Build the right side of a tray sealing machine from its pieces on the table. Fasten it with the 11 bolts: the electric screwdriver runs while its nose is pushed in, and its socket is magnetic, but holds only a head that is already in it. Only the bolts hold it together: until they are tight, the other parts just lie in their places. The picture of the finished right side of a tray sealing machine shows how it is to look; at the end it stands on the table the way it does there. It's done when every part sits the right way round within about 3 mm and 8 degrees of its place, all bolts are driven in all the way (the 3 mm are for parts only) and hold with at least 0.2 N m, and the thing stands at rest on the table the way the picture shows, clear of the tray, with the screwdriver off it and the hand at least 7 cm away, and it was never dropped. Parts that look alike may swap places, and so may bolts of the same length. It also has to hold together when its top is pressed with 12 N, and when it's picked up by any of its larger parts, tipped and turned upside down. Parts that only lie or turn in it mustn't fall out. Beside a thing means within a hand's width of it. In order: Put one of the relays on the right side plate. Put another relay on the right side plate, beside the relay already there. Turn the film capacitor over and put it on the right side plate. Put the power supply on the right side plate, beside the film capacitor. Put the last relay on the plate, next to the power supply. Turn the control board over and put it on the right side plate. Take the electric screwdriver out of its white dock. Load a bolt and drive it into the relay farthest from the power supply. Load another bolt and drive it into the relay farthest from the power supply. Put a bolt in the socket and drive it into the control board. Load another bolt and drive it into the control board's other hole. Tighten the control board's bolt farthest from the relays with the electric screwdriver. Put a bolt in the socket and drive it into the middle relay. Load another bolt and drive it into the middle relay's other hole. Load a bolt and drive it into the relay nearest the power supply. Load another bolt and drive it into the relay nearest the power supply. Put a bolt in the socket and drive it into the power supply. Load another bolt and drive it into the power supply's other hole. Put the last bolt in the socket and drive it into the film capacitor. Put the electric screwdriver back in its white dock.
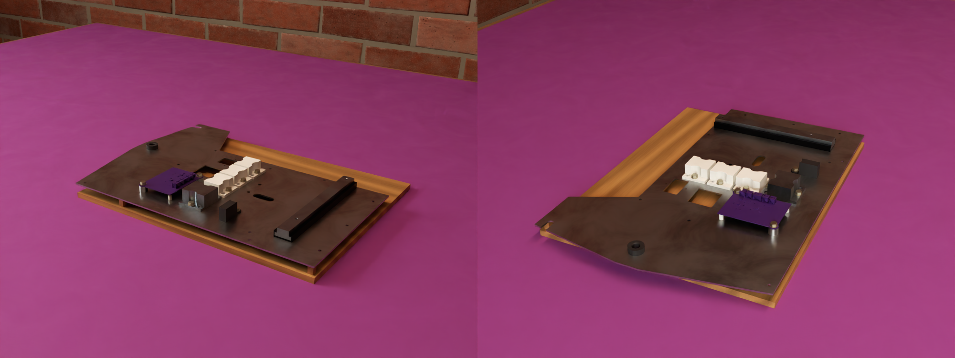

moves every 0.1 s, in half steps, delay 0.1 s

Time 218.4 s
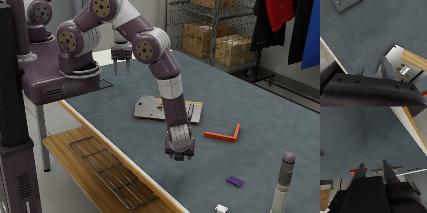C527 R522694535509576564401501512056e494584511 L457677682500600499600500510046e431560657

R496498443511498499500
R494498463507498501500
R494498478
hold
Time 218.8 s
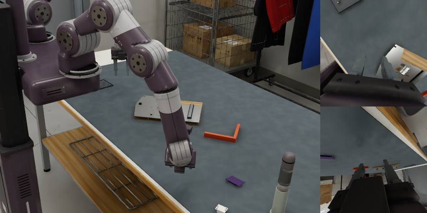C527 R521694524508571570401500511056e492589499 L457677682500600499600500510046e431560657

hold
R498498501500500500500
R498498501
hold
B500498500
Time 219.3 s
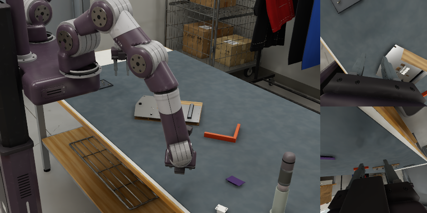C527 R521694523508571570401500511056e492590499 L457677682500600499600500510046e431560657

B500490500
B500479500
B500468500
B500459500
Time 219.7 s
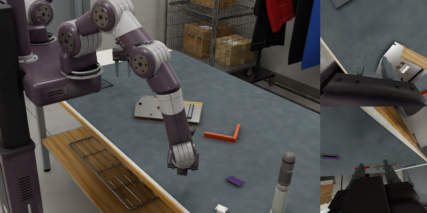C527 R525693517508571570401500511056e497590492 L462677676500600499600500510046e436560650

B499451500
B499445500
B500440500
B500437500
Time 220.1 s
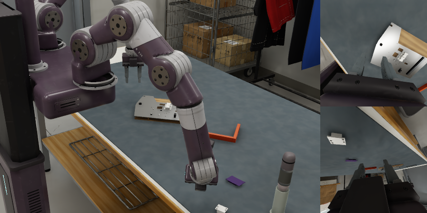C527 R540694498508571570401500511056e511590473 L476677656500600499600500510046e450560631

B499436500
B499438500
B500441501
B500446501
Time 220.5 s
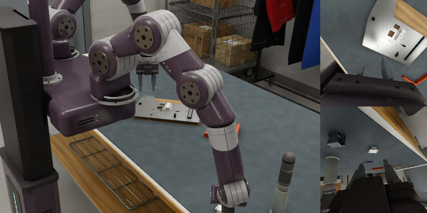C527 R556694475508571570401500511056e527590451 L492677633500600500600500510046e465560609

B500453500
B500462500
B500471500
R495496503 B500482500
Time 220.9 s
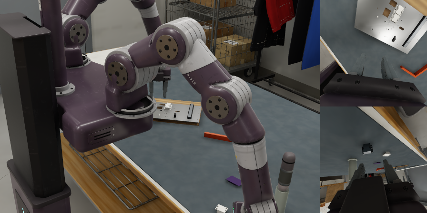C527 R565694462508571570401500511056e536590439 L501677620500600500600500510046e474560597

B500493500
hold
hold
hold
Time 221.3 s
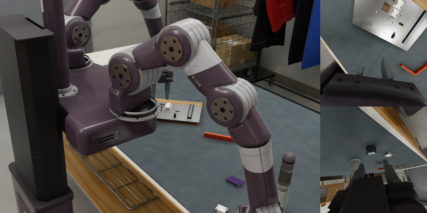C527 R567693460508571570401500511056e538589435 L503677619500600499599500510046e476560594

hold
hold
hold
hold
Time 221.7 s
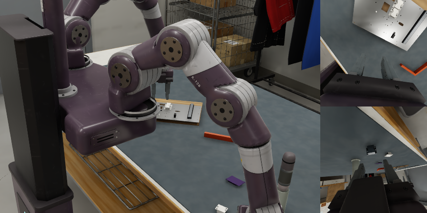C527 R567694460508571570401500511056e538590435 L503677618500600500600500510046e477560593

hold
hold
hold
hold
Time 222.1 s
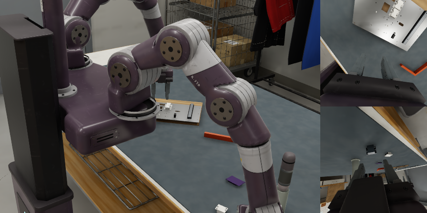C527 R567694460508571570401500511056e538590435 L503677618500600499600500510046e476560593

hold
hold
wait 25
R498504496
R499514489500502500503
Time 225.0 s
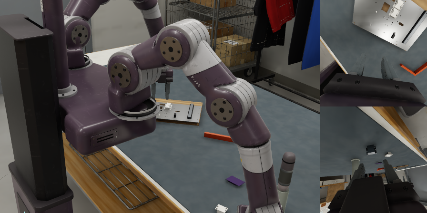C527 R567694460508571570401500511056e538590435 L503677618500600499600500510046e477560593

R500522485500504500500e504520485
R499524483499504498496
R496520486499504498500e501518484
R496514491
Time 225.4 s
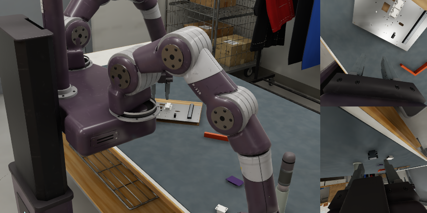C527 R567698457509571570401500513057e539594433 L503677618500600499600500510046e476560593

R496508495500502500500
hold
hold
hold
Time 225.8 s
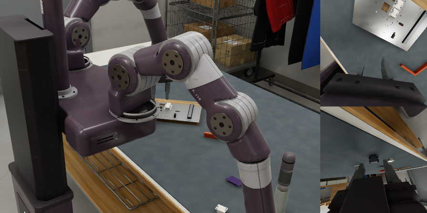C527 R567701455511571570401500515055e539596431 L503677618500600499600500510046e476560593

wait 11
R497502503500500500493
R499512512
R500520515499498498493
R501522517
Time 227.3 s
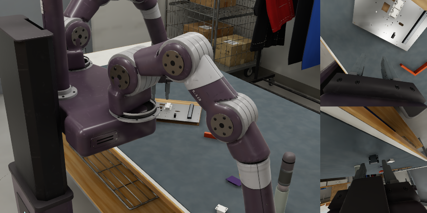C527 R567702457510571570401500515048e539597432 L503677618500600499600500510046e476560593

R500520515500500500493
R499516512
R500512509
R499510507
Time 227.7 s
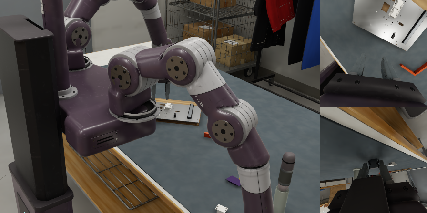C527 R567707460510571570401500514034e540602434 L503677618500600499600500510046e476560593

R498506505
R497502503
R496500502500500500503
hold
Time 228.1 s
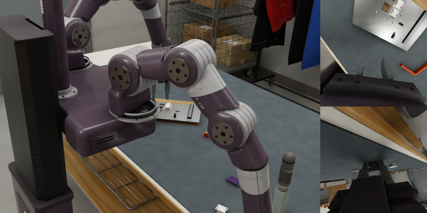C527 R568709461510571570401500514034e540604435 L503677618500600499600500510046e476560593

R497498499499500498493
R497498499499500498493
R498498501
R498498501500500500493
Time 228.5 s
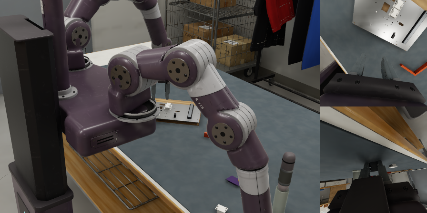C527 R567709461510571570401501514027e540604434 L503677618500600499600500510046e476560593

hold
hold
R498498501500500500493
hold
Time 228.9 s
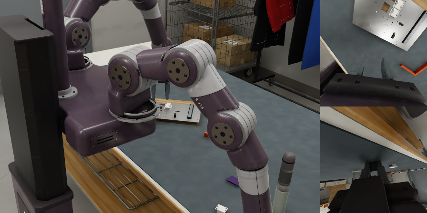C527 R567709461510571570401501514023e540604434 L503677618500600499600500510046e476560593

hold
R498498501500500500504
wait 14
R498496501
R498484501
R500468500
R500462500489498496500
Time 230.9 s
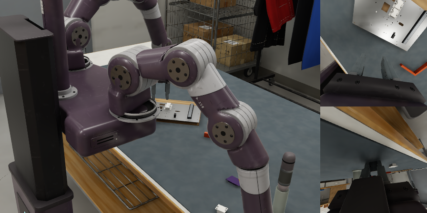C527 R568707461510571569401500514023e540600435 L503677618500600499600500510046e476560593

R499466503480496494500
R497480503467494491500
R497496503456492490500
R496502502448490488500
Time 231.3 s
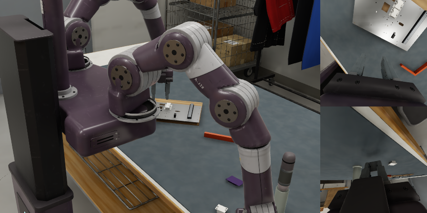C527 R568702461512580558401507511023e540590439 L503677618500600499600500510046e476560593

R497500499446488487500
R498498501445488490500
R498498501446488492500
R500498500444488493500
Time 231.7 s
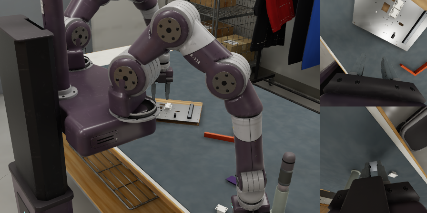C527 R568702461517596523402518498023e538581454 L503677618500600499600500510046e476560593

R500498500444488493500
R498496501445488495500e506502576
R500494500444488497500
R503494501444490497500
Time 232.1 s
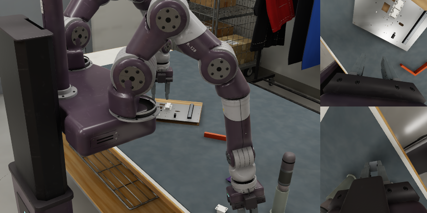C527 R568702461522595479404517479023e538580475 L503677618500600499600500510046e477560593

R501494502445490499500
R499492503450490501500
R497492503454492501500
R498504501465494501500
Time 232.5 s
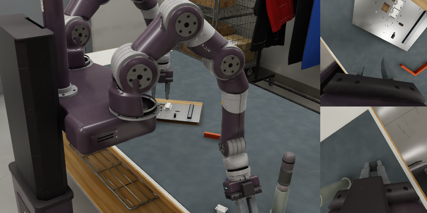C527 R569701462524583449406508468023e541585488 L503677618500600499600500510046e476560593

R500520500474496501500
R500526500487498500500
R500522500
R500512500500498500500
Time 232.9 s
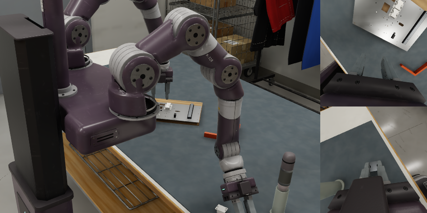C527 R569704462525571434406500465023e542595495 L503677618500600499600500510046e476560593

hold
R498500501500500500500
hold
hold
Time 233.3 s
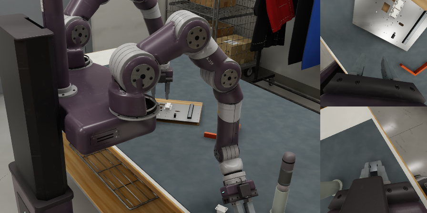C527 R569706462525570434407500464023e542597496 L503677618500600499600500510046e476560593

hold
R497500499
R497504499
R497506499
R497508499
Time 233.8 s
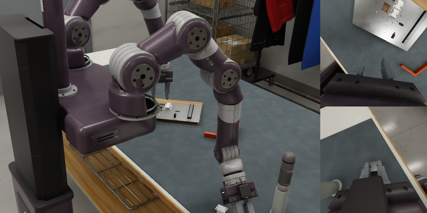C527 R569706462525570434407500464023e542598496 L503677618500600499600500510046e476560593

R498508501
R500506500
R499504498
R497504499
